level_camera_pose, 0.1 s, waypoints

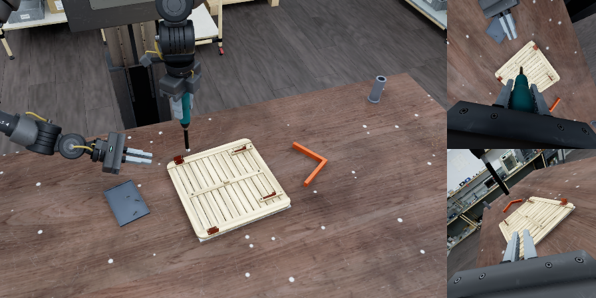R -216 862 740, 94 32 6, -4 29 -96, 10. L -97 665 740, 0 100 0, 50 0 87, 34. Base. Camera 1007, 1 74 67, 100 -1 0
R446715435594532506496529404010 L476666435500600500550500587034 B500500500

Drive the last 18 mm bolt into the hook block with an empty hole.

R441719433584554506465561429010 L501669432500600500530500595000
